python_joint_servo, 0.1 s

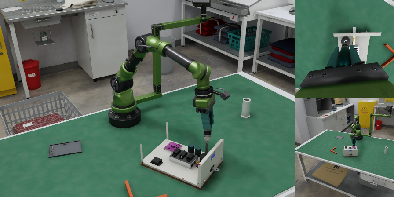R joints -15 33 -1 70 -19 80 134, 517 143 200, 14 9 -99, 58 -81 0, 32. Camera 1417 -569 905, -79 40 -46, 47 88 -4
arm.servo_j([-0.259, 0.585, -0.022, 1.217, -0.324, 1.403, 2.339])
arm.gripper.move(0.032)

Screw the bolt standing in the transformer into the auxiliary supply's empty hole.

arm.servo_j([-0.258, 0.587, -0.021, 1.220, -0.320, 1.400, 2.339])
arm.gripper.move(0.000)
